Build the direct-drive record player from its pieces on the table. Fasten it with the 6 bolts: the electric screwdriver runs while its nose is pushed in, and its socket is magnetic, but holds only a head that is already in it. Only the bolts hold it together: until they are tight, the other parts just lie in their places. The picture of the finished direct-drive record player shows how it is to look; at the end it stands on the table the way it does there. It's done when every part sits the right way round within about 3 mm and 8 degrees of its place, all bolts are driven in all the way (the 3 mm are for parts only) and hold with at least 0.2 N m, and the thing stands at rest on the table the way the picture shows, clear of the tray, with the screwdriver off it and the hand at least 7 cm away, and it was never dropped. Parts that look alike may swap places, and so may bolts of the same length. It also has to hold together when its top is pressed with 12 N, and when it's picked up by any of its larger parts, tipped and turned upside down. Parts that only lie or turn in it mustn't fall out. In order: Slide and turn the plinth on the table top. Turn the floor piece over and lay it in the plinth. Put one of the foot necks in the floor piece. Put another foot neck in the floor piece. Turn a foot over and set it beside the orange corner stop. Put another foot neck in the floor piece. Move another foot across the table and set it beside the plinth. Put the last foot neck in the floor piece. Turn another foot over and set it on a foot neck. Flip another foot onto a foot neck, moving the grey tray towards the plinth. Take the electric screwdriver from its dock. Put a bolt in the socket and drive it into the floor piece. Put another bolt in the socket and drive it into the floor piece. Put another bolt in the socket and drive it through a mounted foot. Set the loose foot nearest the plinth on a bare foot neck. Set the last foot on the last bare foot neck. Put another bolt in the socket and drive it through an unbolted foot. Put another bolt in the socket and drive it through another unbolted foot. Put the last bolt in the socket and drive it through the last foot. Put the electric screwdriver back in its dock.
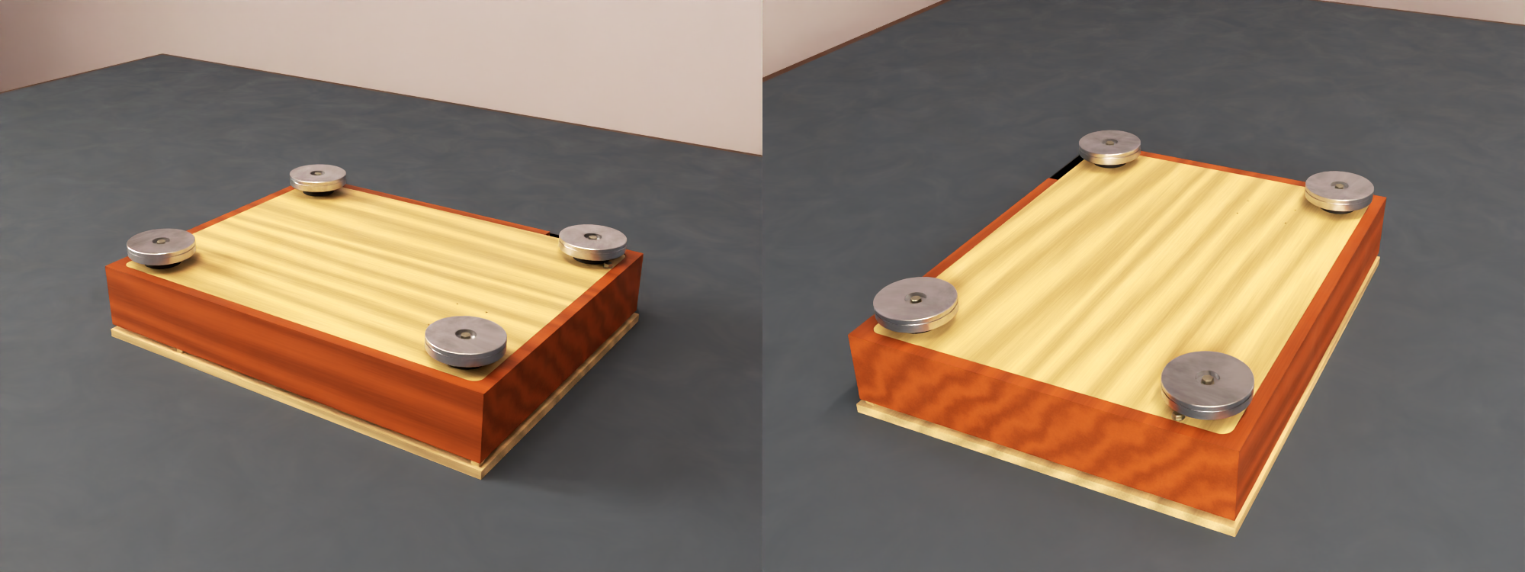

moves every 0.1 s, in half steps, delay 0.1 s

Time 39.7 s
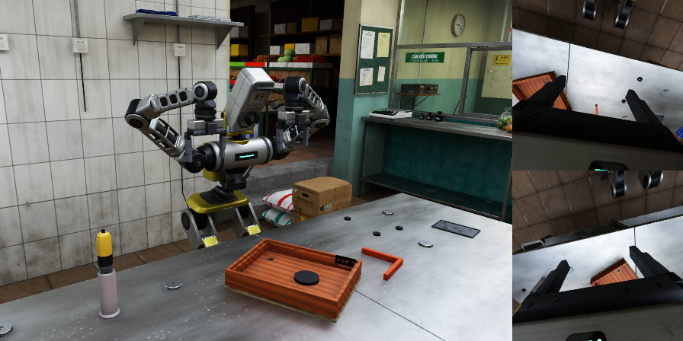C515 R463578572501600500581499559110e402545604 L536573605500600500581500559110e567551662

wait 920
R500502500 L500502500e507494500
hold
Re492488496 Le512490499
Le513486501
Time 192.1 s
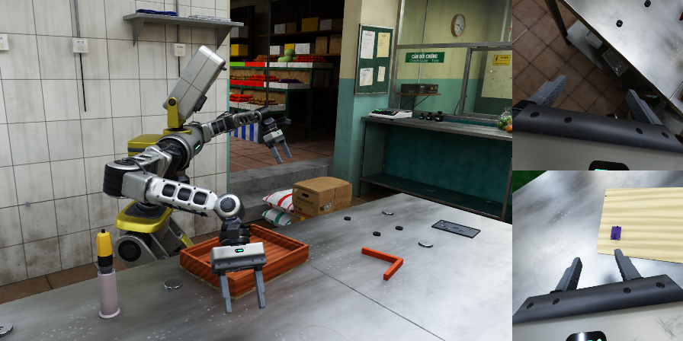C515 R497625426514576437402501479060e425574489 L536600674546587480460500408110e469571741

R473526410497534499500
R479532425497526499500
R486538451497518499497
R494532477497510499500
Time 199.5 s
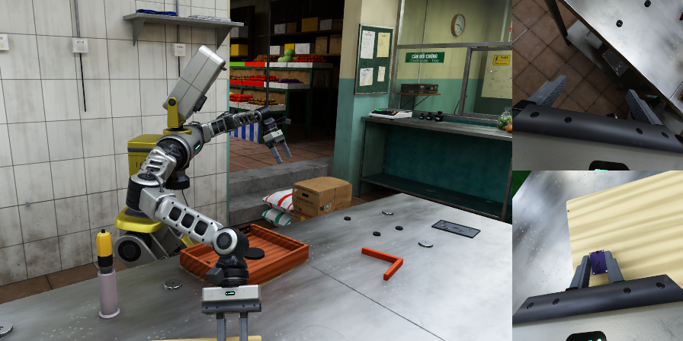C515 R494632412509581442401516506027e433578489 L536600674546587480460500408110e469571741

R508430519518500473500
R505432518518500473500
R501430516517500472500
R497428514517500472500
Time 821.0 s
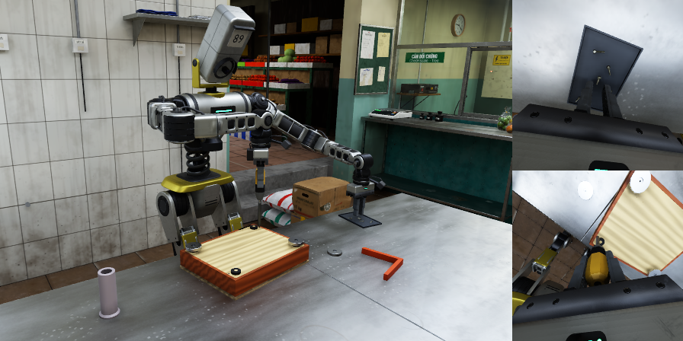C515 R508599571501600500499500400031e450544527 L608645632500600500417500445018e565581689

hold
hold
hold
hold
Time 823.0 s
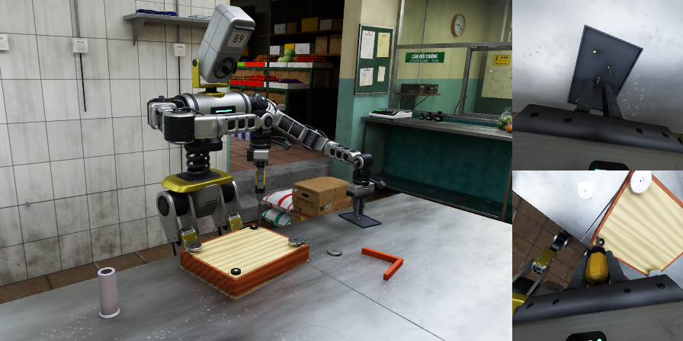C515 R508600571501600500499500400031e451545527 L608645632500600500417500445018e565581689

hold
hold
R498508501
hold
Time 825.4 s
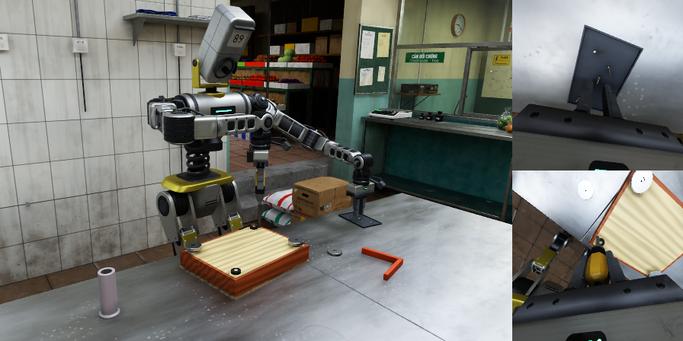C515 R508600571501600500500500400031e450545527 L608645632500600500417500445018e565581689

hold
hold
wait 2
R498504501
R497494502
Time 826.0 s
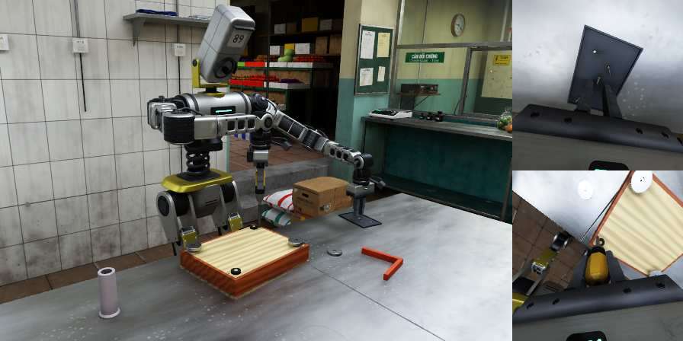C515 R508600571501600500499500400031e450545527 L608645632500600500417500445018e565581689

R496482501
R497470499
R499458498
R502458499
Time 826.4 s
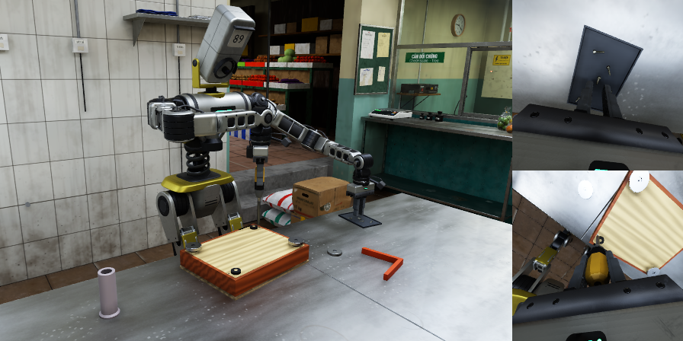C515 R507594571500600500499500400031e450542527 L608645631500600500417500445018e565581689

R503466501
R501480502
hold
R500498500
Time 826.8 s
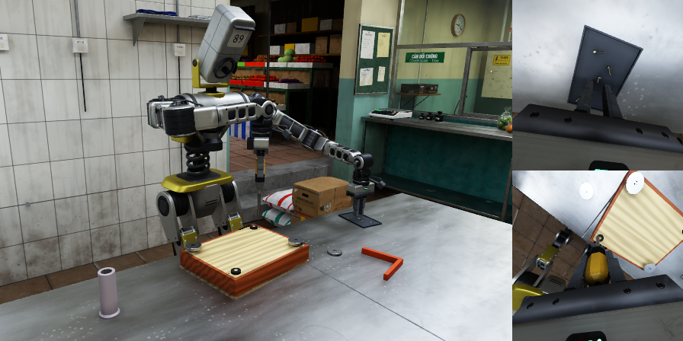C515 R507590571500600500499500400031e451540527 L608645631500600500417500445018e565581689

hold
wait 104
L500502500500500500494
L502510499500506500500
L503520498500512500500
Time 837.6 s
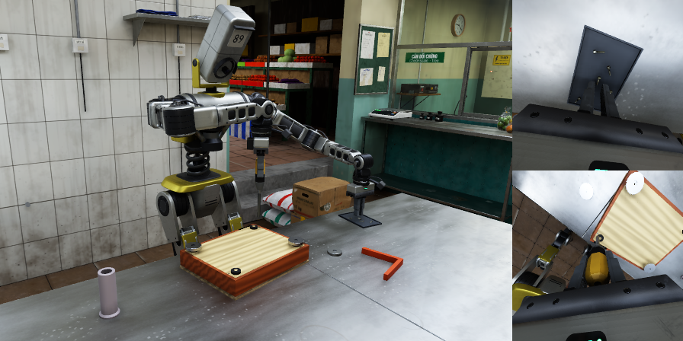C515 R507590571500600500499500400031e451540527 L608646631500600500416500446012e565581688

L502520499
L500514500
L499508503
hold
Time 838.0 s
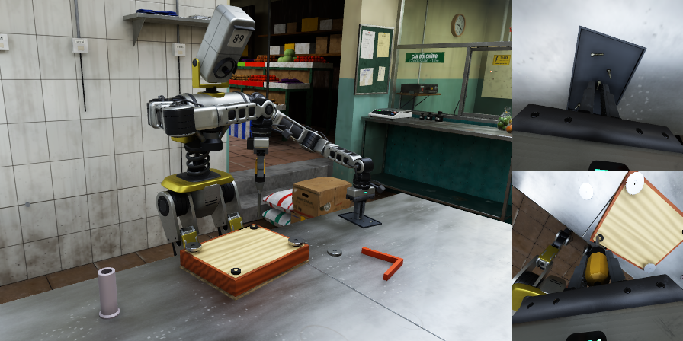C515 R507590571500600500499500400031e451540527 L608649631500600500414500449012e565582687

hold
L500504500500500500488
hold
hold
hold
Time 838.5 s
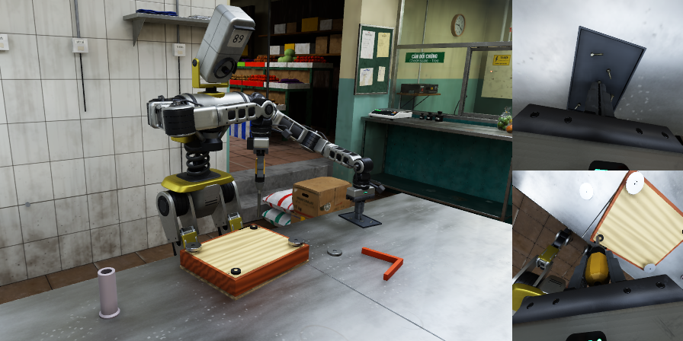C515 R507590571500600500499500400031e451540527 L608649631500600500414500449002e565582687

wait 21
R507494500 L497494499
R529480500 L490468492
R552464501 L482446483500508500500
R570452501499500498500 L469446472499530498500
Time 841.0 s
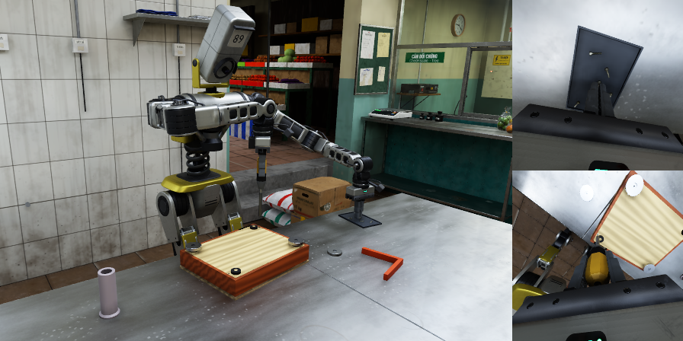C515 R511587571499600501499501400031e455538529 L607645630500600500414500450002e566580689

R577450499 L458458463497552499500
R570454501 L445470455494562499500
R557462502 L435478447490564499500e497506495
R540472502 L431484445486566500500
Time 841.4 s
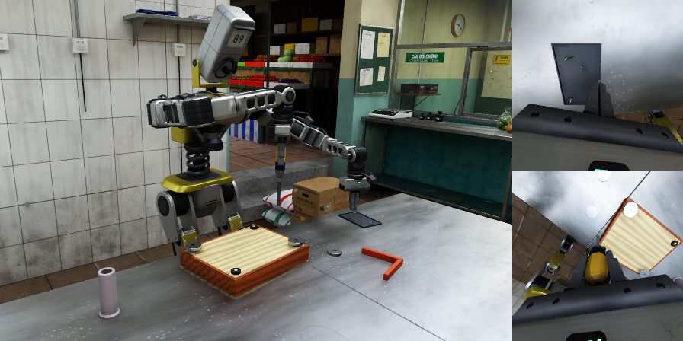C515 R527577571500600500499500400031e466533536 L597636621501600497401501487002e566579689

R524482500 L430486443479564502500
R512490499 L427488438475560505500
L424486433471558510500
L420484431465554516500
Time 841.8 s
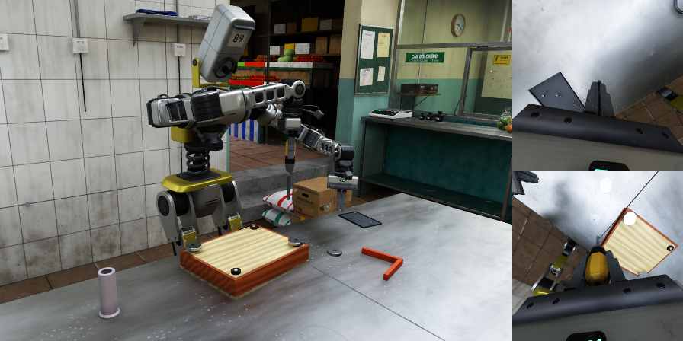C515 R532574571500600500499500400031e469531538 L581633608494598481406500534002e565581688

L420482431460548522500
L418478432457542529500
L416476433457538534500
L419476437456532539500
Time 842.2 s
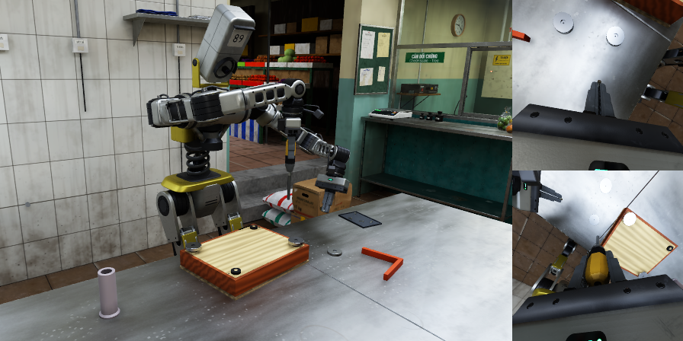C515 R532574571500600500499500400031e469531538 L563629593466585460423500564002e562586684

L421476440457526544500e469548468
L425472442456518546500
L428472447458514548500
L436472452459510550500
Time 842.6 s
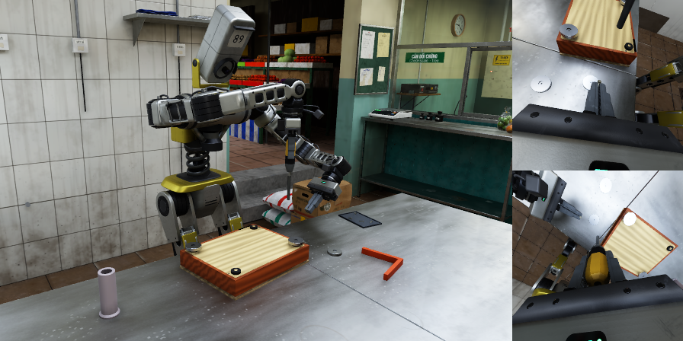C515 R532574571500600500499500400031e469531538 L546623580434552446436500577002e555597676

L443476459464506546500
L457480469471502536500
L471486479481500525500
L488494489492500513500
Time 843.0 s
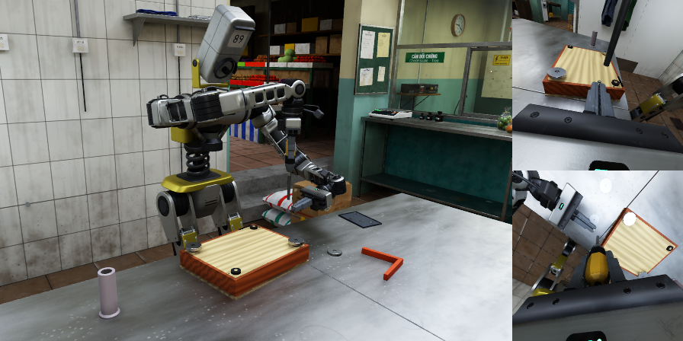C515 R532574571500600500499500400031e469531538 L535618572421515440440500580002e546604669

hold
hold
hold
hold
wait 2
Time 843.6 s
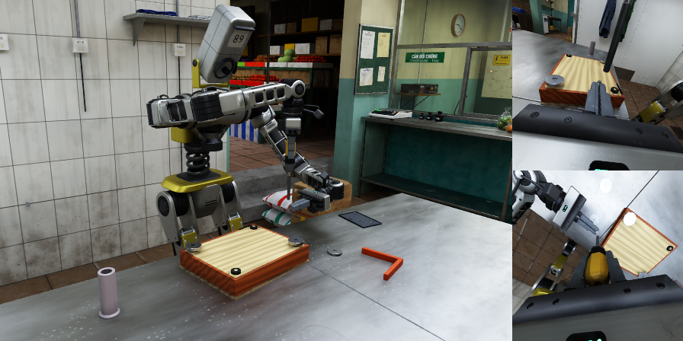C515 R532574571500600500499500400031e469531538 L534618571421512440440500580002e546604668

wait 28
R504504499
R511512498
R512514499
R510510501
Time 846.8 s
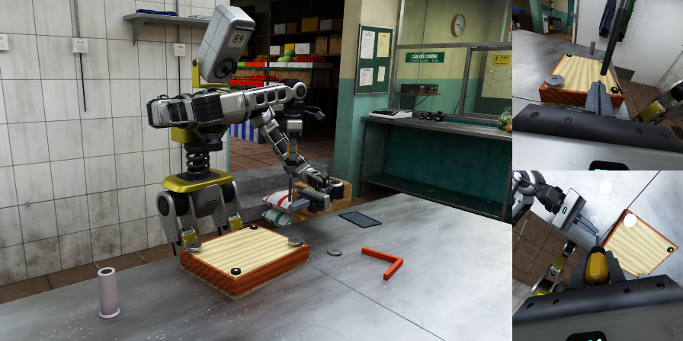C515 R533576571500600500499500400031e470533539 L534618571421512440440499580002e546604669

R506506501502500499500
L500498500
hold
hold
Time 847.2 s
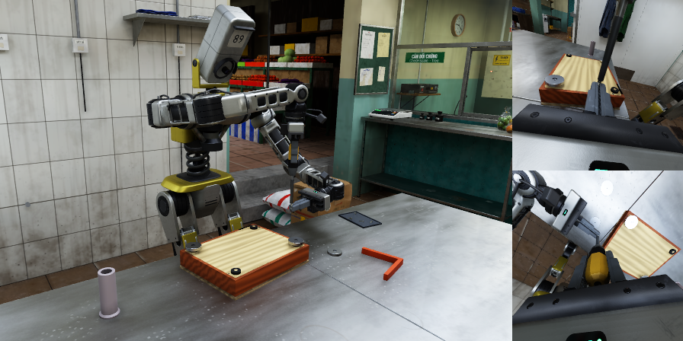C515 R534577571501600501499501400031e470533539 L534618571421512440440500580002e546604669

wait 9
R502500499
R502502499
R501504502
R501504502
R500506500
